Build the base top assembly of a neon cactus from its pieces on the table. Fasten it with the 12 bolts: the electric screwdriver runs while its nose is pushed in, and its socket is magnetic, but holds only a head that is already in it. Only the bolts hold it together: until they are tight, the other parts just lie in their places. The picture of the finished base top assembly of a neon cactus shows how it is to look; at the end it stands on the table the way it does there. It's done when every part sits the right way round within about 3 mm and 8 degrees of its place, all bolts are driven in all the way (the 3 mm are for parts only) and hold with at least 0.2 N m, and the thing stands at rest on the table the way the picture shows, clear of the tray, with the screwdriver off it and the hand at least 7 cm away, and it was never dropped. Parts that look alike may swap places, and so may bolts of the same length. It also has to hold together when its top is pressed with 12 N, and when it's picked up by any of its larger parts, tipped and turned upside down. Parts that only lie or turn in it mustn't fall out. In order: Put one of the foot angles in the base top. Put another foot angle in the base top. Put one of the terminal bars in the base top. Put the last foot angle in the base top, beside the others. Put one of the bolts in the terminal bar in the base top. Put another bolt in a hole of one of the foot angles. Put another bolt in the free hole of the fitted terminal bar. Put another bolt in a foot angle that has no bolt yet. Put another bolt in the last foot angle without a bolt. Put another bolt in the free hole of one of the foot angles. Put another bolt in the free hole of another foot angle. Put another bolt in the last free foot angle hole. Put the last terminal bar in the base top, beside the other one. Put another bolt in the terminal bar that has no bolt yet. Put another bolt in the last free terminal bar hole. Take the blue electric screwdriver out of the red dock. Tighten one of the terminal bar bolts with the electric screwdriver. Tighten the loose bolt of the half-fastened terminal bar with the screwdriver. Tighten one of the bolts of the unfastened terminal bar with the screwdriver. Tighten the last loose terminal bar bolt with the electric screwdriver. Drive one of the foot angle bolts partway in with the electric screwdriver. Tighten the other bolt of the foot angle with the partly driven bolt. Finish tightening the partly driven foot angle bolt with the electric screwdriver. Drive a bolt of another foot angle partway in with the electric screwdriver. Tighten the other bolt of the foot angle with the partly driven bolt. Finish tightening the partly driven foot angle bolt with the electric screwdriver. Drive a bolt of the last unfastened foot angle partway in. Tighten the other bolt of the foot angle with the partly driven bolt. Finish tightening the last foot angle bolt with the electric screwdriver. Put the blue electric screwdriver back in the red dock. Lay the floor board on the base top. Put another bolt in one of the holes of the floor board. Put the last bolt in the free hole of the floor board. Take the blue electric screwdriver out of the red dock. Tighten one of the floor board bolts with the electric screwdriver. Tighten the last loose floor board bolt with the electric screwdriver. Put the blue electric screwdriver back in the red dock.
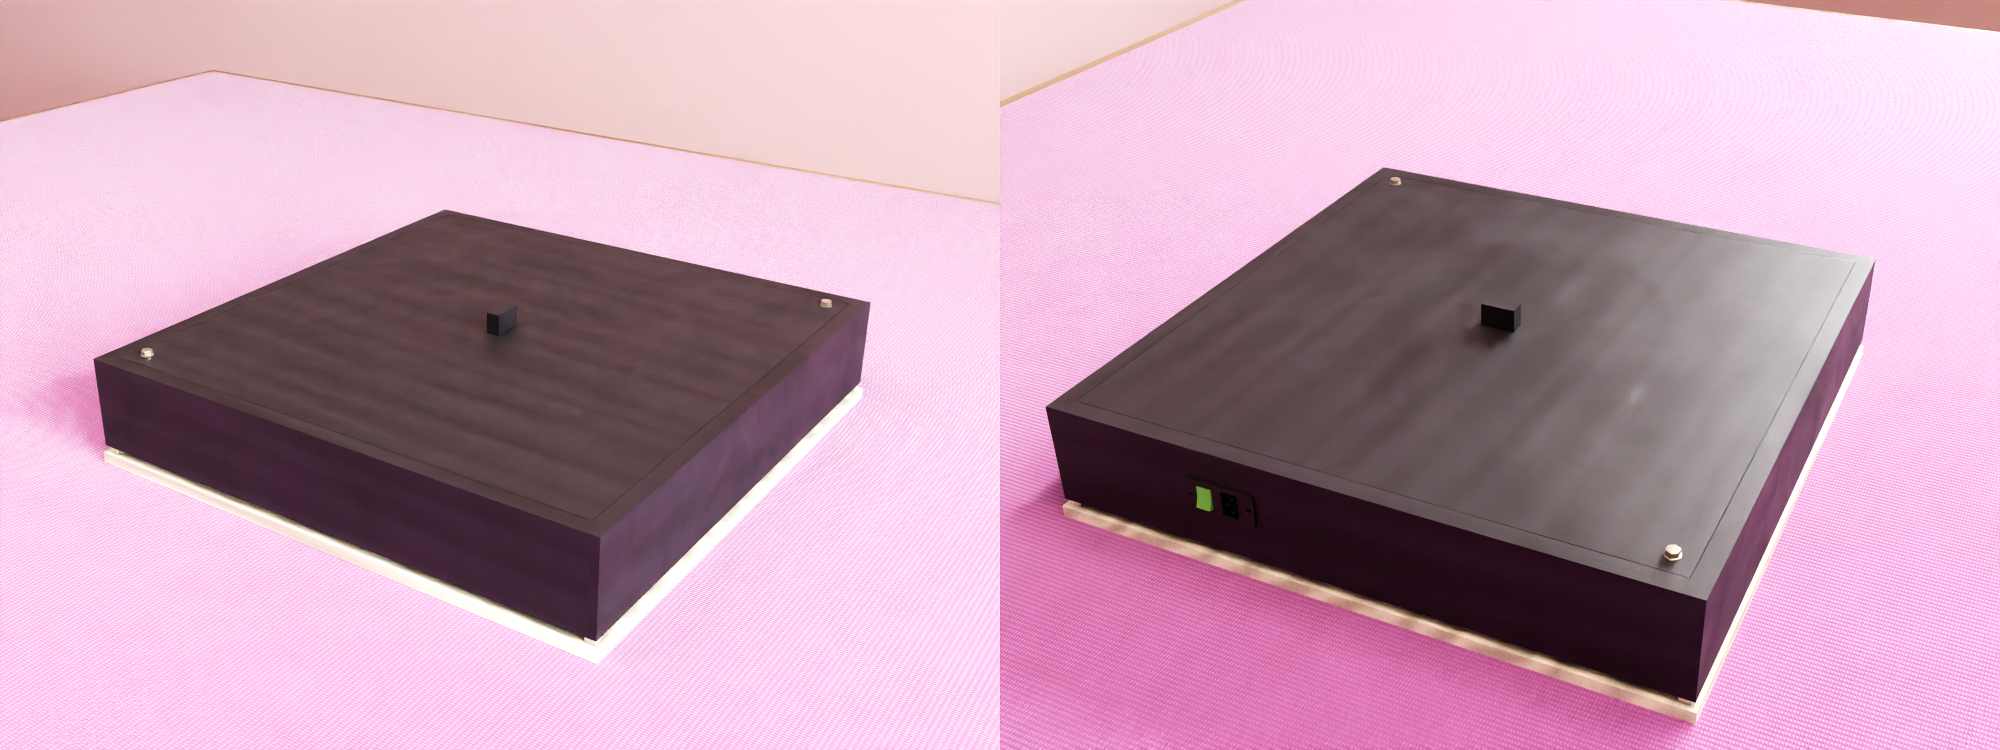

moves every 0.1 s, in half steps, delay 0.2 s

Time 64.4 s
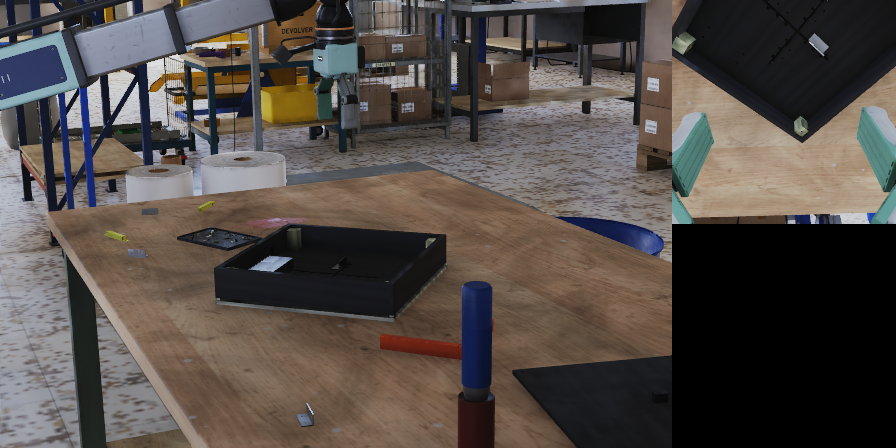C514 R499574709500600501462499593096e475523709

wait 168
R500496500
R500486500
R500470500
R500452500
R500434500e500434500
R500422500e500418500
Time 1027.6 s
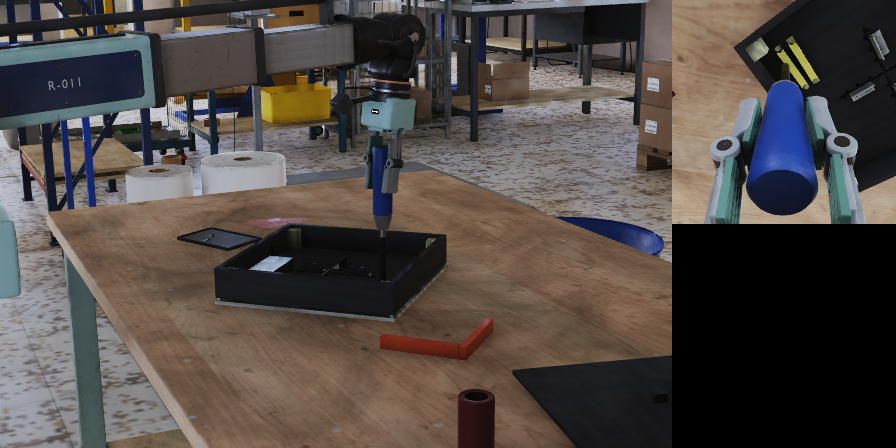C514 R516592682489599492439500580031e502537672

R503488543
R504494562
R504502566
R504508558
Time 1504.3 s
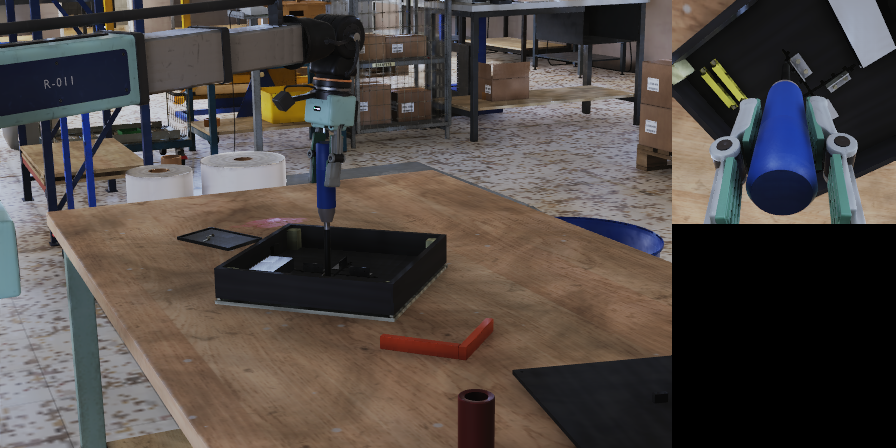C514 R493594701490599491439501580031e482538689

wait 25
R499500502
R499504502
R499508502
R499510502
R498508499
R498506499
hold
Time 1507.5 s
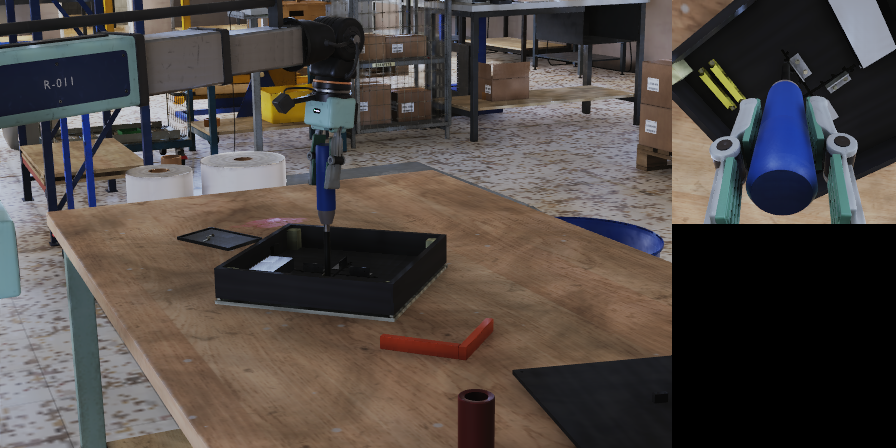C514 R493595701490599491439501580031e482539689

R500502500
hold
hold
hold
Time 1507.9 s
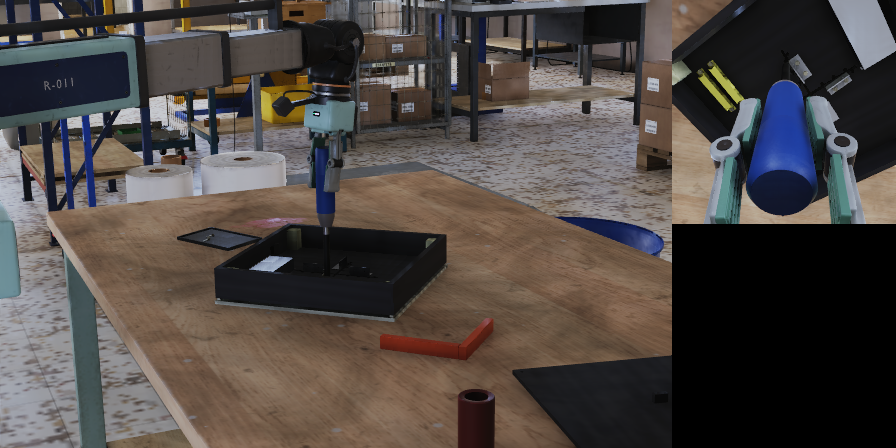C514 R493596701490599491439501580031e482540689

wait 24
R497498501
hold
hold
R497498501
R497498501
hold
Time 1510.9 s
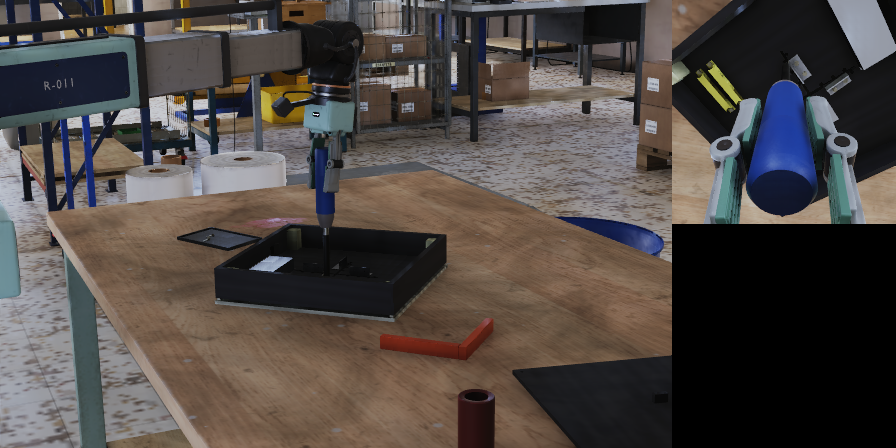C514 R493596701490599491439501580031e482540689

hold
hold
hold
hold
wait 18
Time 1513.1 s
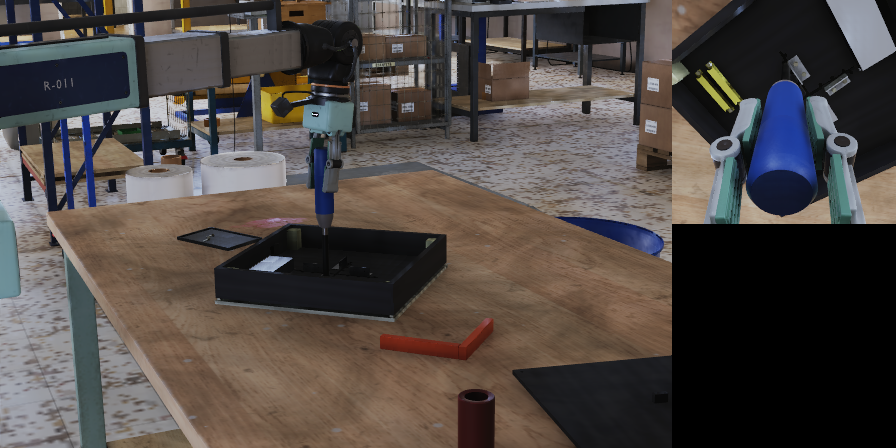C514 R493596701490599491439501580031e481540689

hold
hold
hold
hold
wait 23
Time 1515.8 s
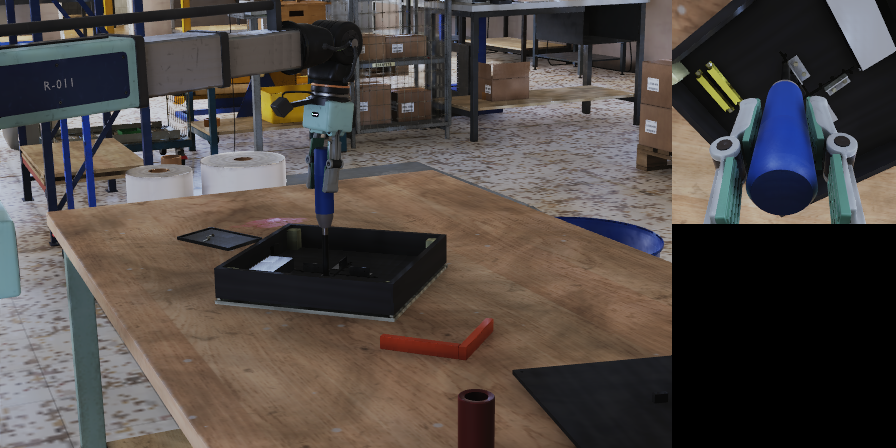C514 R493596701490599491439501580031e481540689

hold
hold
hold
hold
hold
hold
R498498499
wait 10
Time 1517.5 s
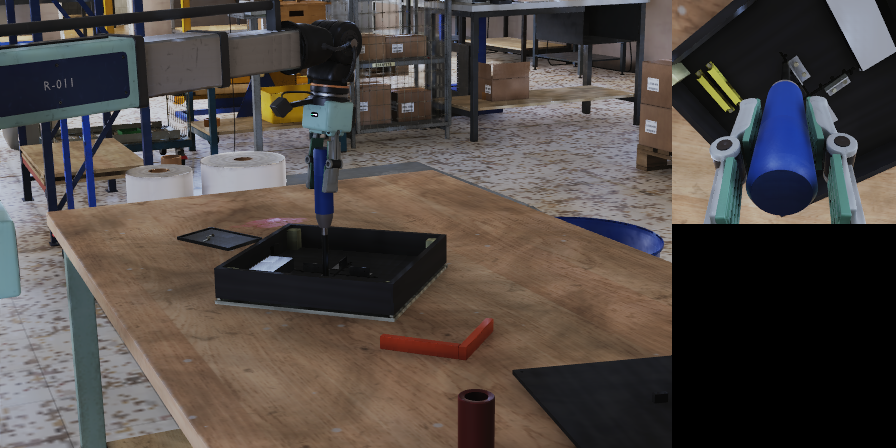C514 R492596701490599491439501580031e481540689

hold
hold
hold
hold
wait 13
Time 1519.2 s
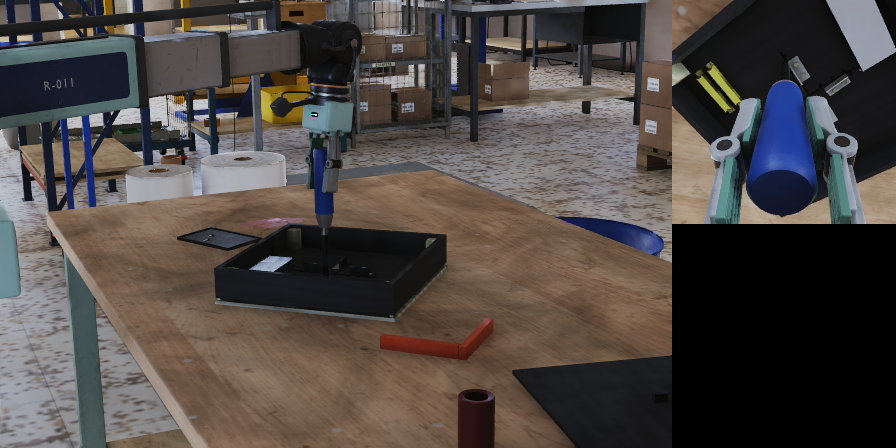C514 R492596701490599491439501580031e481540689

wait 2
R500496500
hold
R502492501
R504486500
R503480502
R502478504
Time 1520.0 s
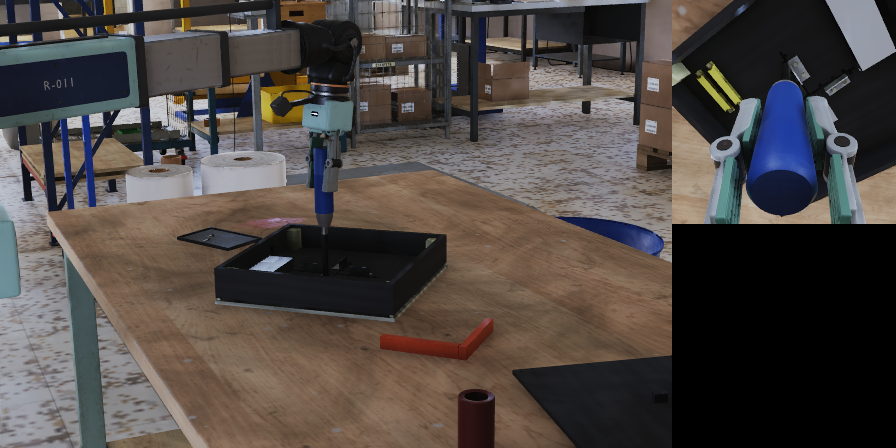C514 R493596701490599491439501580031e481540689

R501480507
R498484508
R499490506
hold
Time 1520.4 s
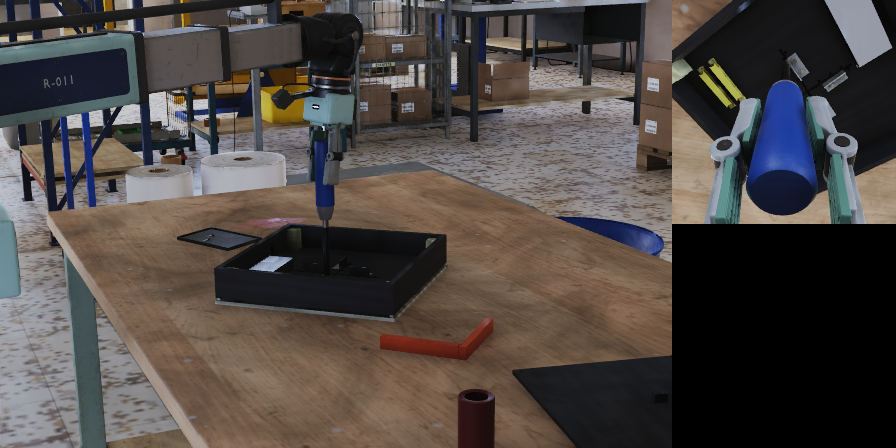C514 R493593702490599491439501580031e482537690

R499496502
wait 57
R501498498
R503498495
R507500492
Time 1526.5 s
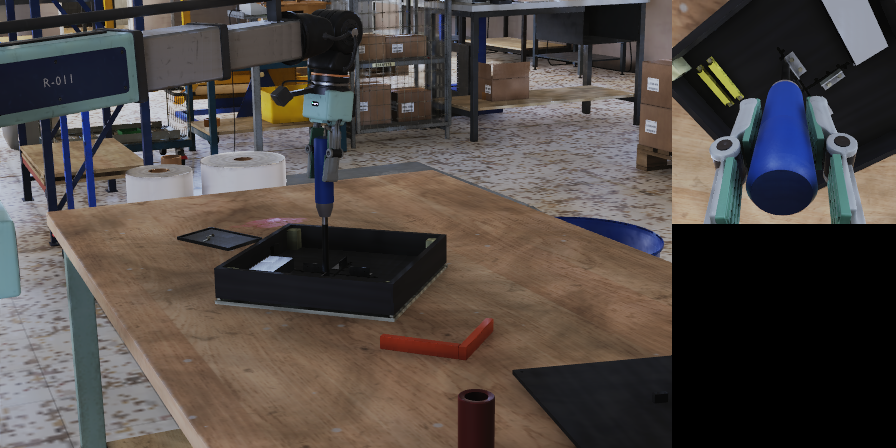C514 R493592703490599491439501580031e482536690

R508502491
R505506491
R503510495
R500512496
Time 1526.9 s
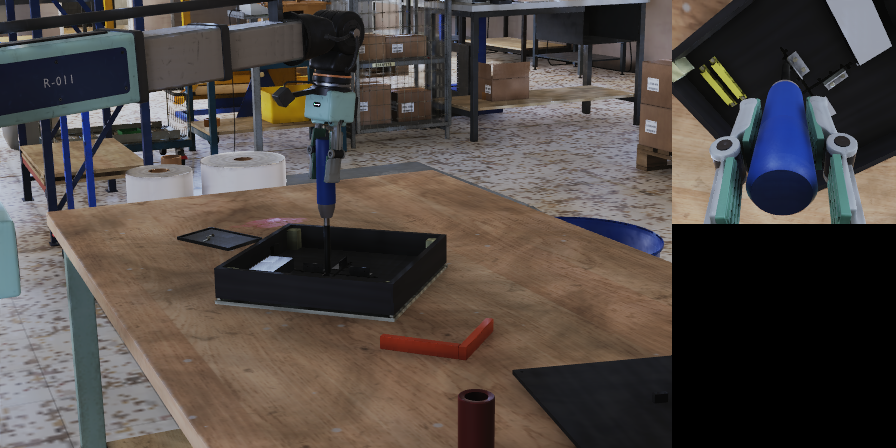C514 R494592702490599491439501580031e482537690

R501512498
R500512500
R499510502
R499508502
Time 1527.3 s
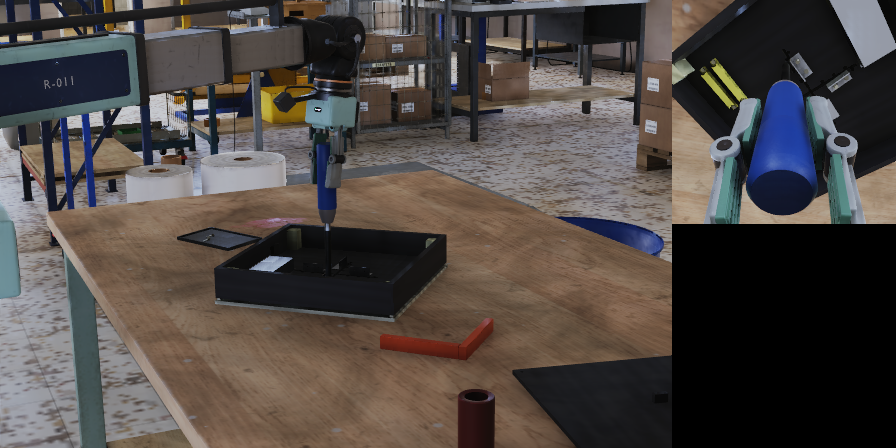C514 R494594701490599491439501580031e482538689

hold
R498502499
hold
hold
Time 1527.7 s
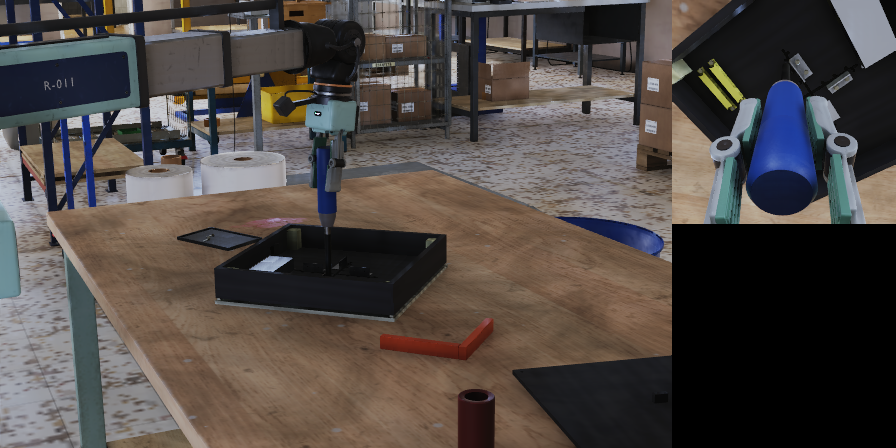C514 R494596701490599491439501580031e482540689

hold
hold
hold
R500498500
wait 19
R499498502
R497498501
hold
R497498501
R497498501
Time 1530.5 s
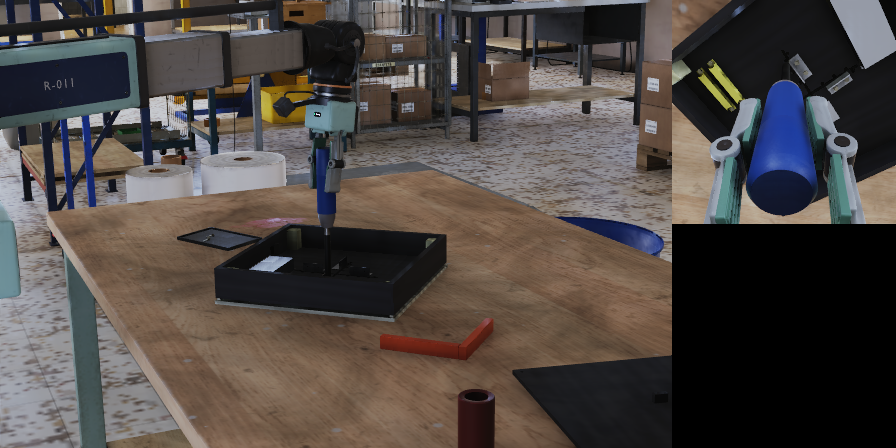C514 R493596701490599491439501580031e482540689

R496498502
hold
R497498501
hold
hold
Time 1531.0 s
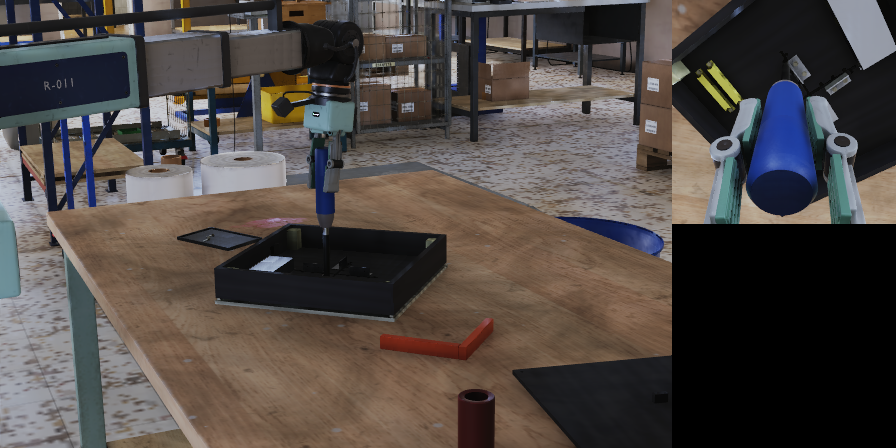C514 R493596701490599491439501580031e482540689

hold
hold
hold
hold
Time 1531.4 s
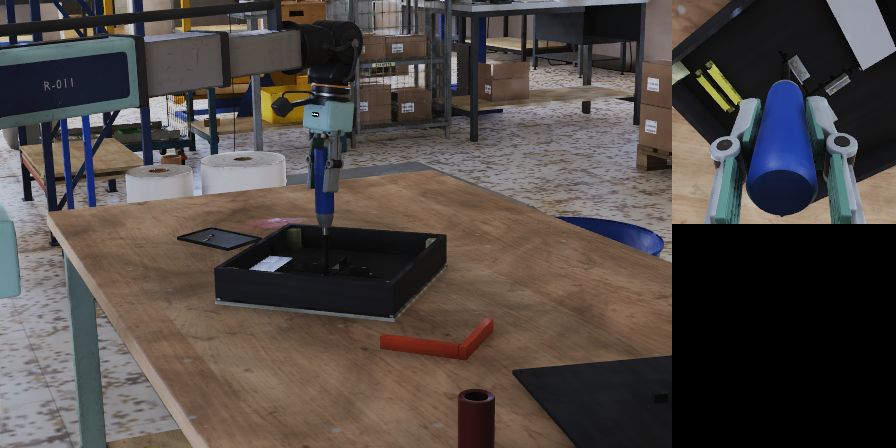C514 R493596701490599491439501580031e481540689

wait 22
R498498499
hold
hold
hold
hold
hold
hold
hold
hold
hold
hold
hold
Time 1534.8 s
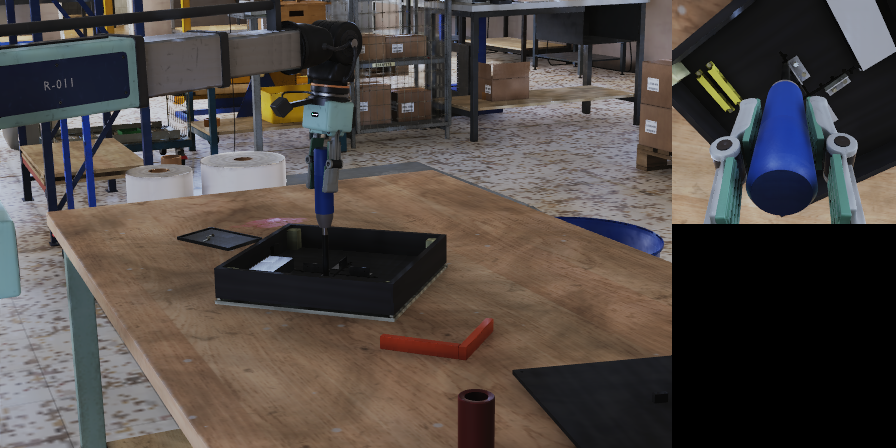C514 R493596701490599491439501580031e481540689

hold
hold
hold
hold
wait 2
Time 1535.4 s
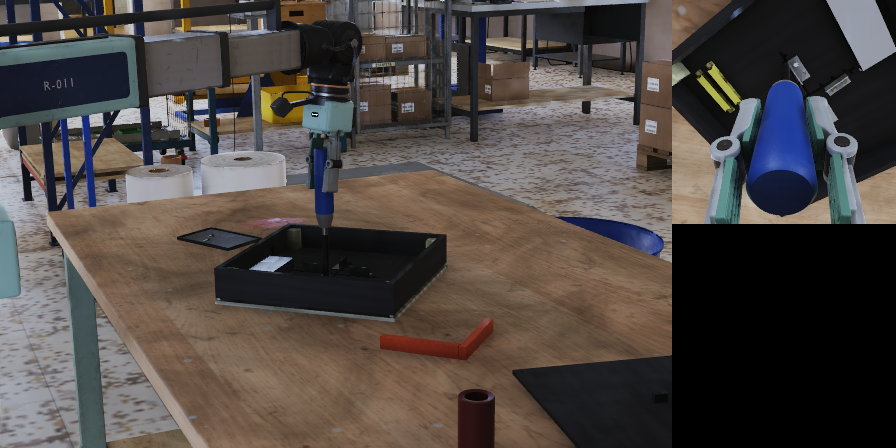C514 R493596701490599491439501580031e481540689

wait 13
R499498502
hold
hold
hold
hold
R500498500
hold
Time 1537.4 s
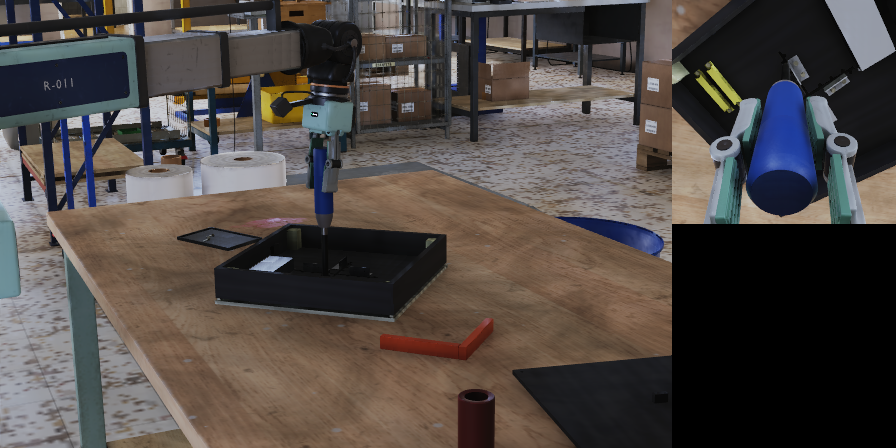C514 R492596702490599491439501580031e481540689

hold
hold
hold
hold
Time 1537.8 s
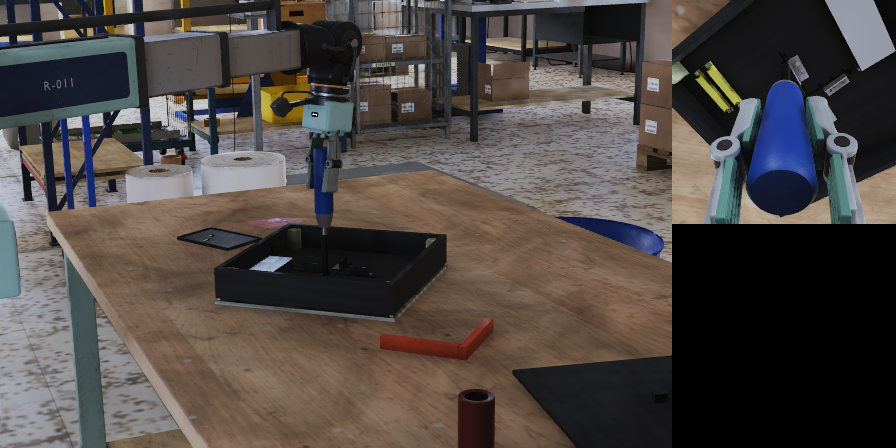C514 R492596702490599491439501580031e481540689

hold
hold
hold
hold
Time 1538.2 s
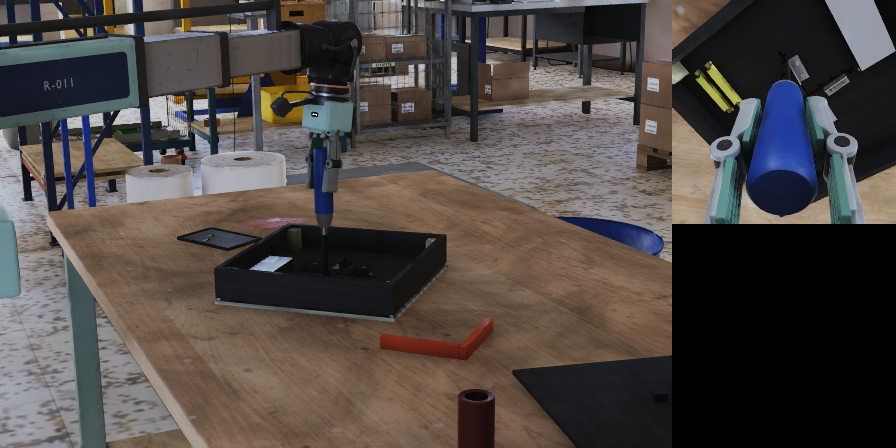C514 R492596702490599491439501580031e481540689

hold
hold
hold
hold
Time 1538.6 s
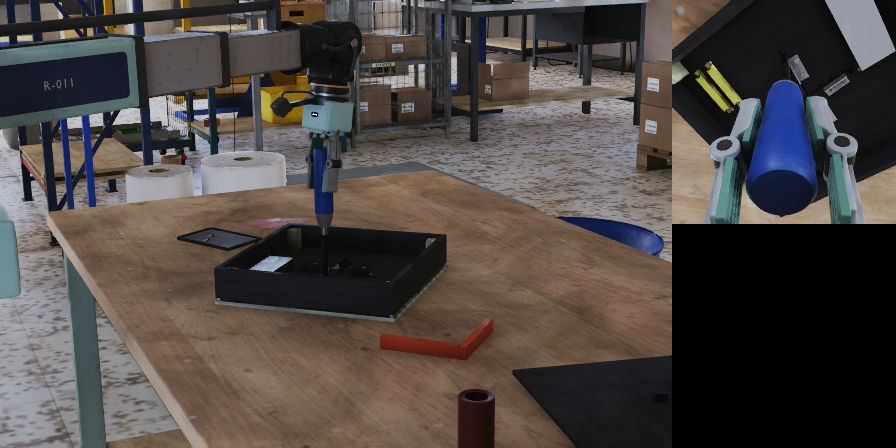C514 R492596702490599491439501580031e481540689

hold
hold
hold
hold
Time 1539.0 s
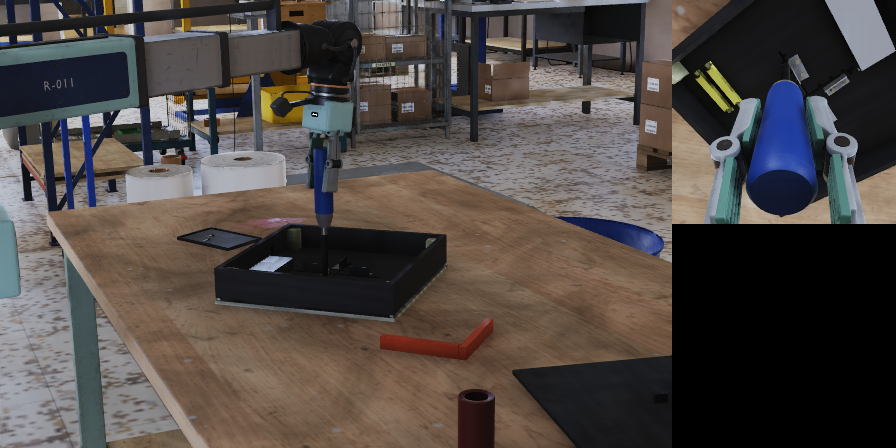C514 R492596702490599491439501580031e481540689

hold
hold
hold
hold
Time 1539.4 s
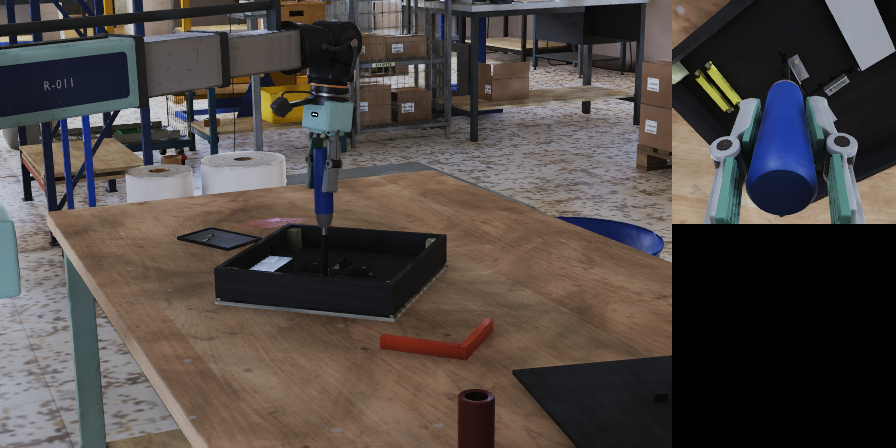C514 R492596702490599491439501580031e481540689

hold
hold
hold
hold
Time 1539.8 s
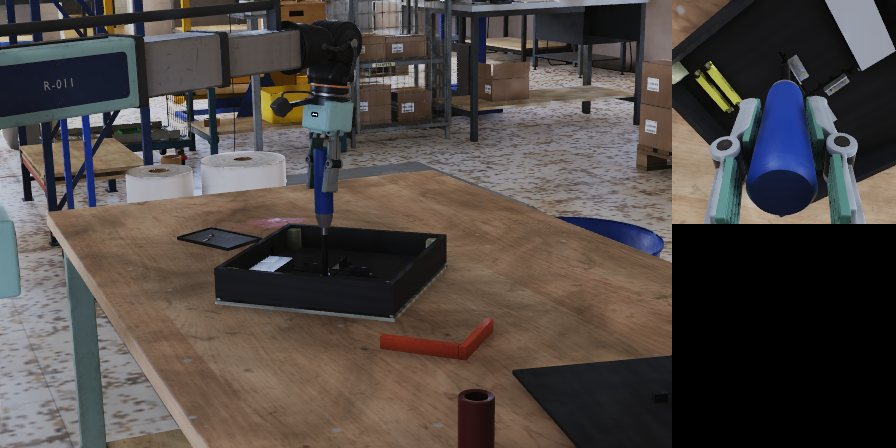C514 R492596702490599491439501580031e481540689

hold
hold
hold
hold
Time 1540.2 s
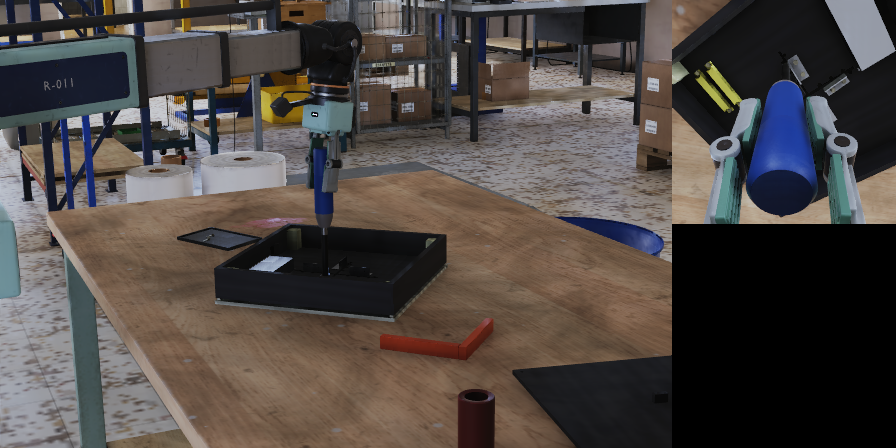C514 R492596702490599491439501580031e481540689

hold
hold
hold
hold
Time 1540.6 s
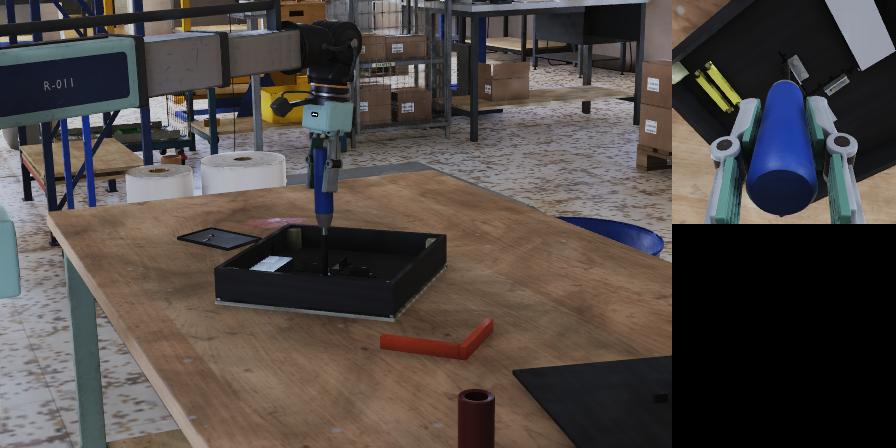C514 R492596702490599491439501580031e481540689

hold
hold
hold
hold
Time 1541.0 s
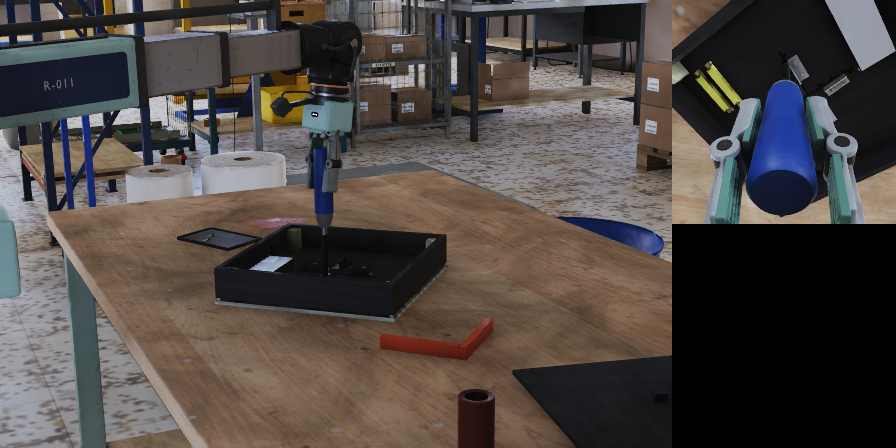C514 R492596702490599491439501580031e481540689

hold
hold
hold
hold
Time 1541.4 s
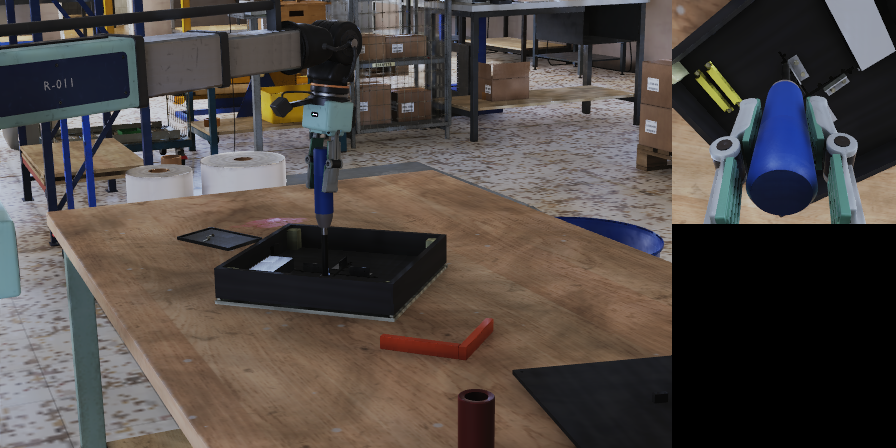C514 R492596702490599491439501580031e481540689

hold
hold
hold
hold
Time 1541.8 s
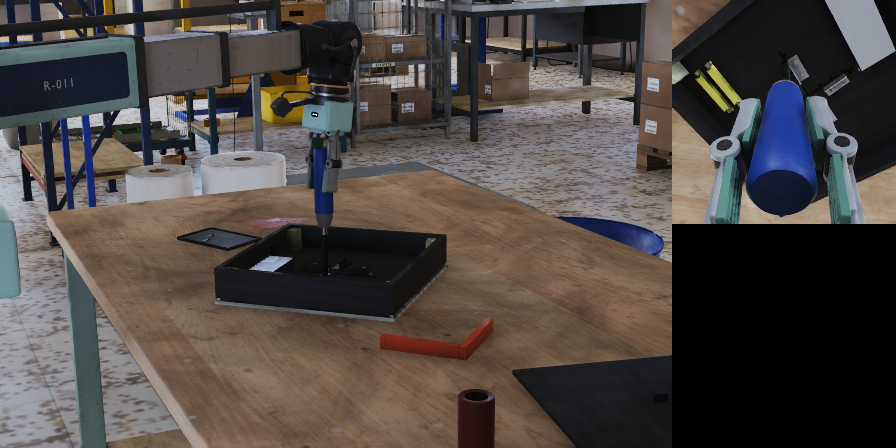C514 R492596702490599491439501580031e481540689

hold
hold
hold
hold
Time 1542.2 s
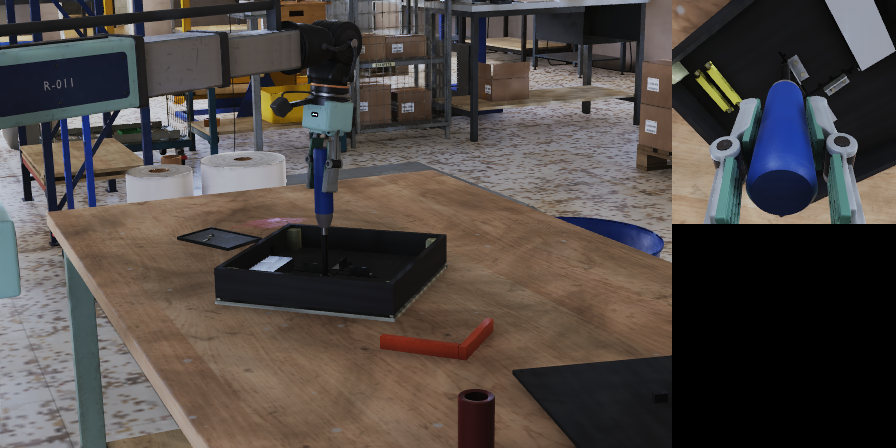C514 R492596702490599491439501580031e481540689

hold
hold
hold
hold
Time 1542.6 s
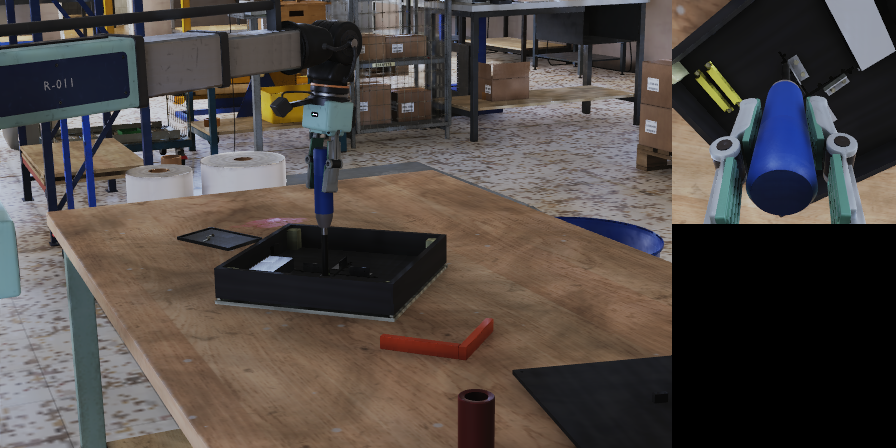C514 R492596702490599491439501580031e481540689

hold
hold
R501496498
R504492498
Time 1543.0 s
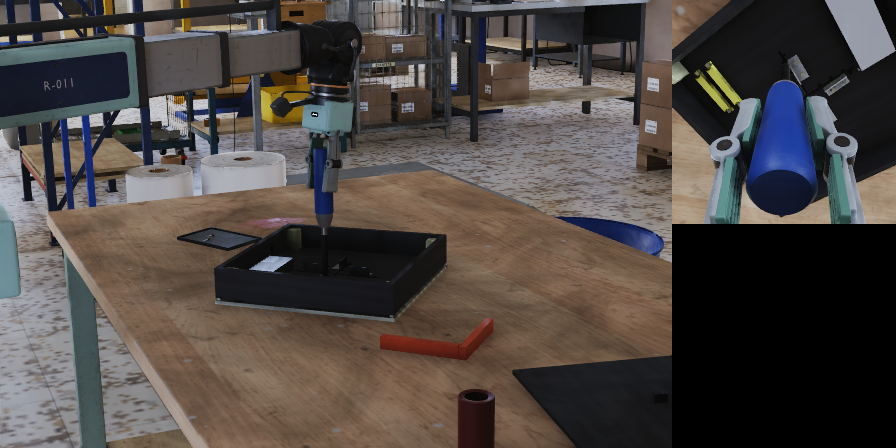C514 R492596702490599491439501580031e481540689

R504488498
R503482499
R501478503
R495476504
